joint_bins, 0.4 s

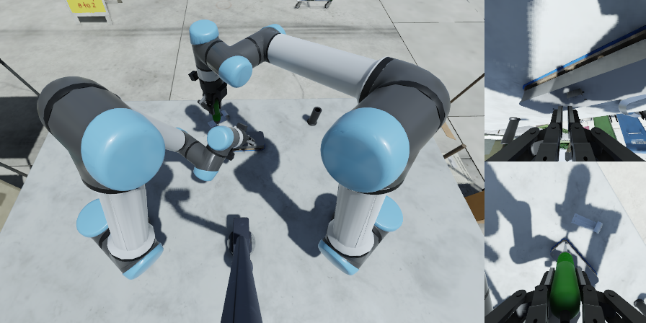R joints 40 21 83 105 90 -12, 463 91 223, 0 1 -100, 78 -62 0, 31. L joints 40 24 131 193 97 8, 426 -24 69, 54 -31 -78, 50 87 0, 7. Camera -96 -1 845, 46 -1 -89, -2 -100 0

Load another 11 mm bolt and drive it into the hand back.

128 129 130 131 128 128 64 128 128 128 128 128 128 26
